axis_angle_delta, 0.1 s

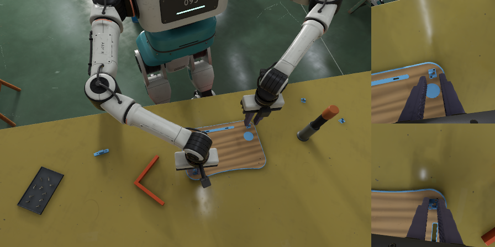R 578 -160 33, 0 0 -100, -28 -96 0, 18. L 488 117 56, 0 0 -100, 27 96 0, 27. Base. Camera 764 -274 871, -40 17 -90, 38 92 0

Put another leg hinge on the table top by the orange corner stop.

right position: -0.1 0.0 -0.3; rotation: 0.20 -0.98 0.03 0.1; gripper: 1.5
left position: 0.0 0.0 0.0; rotation: -0.83 0.53 0.16 0.1
base: 0.0 0.0 0.0
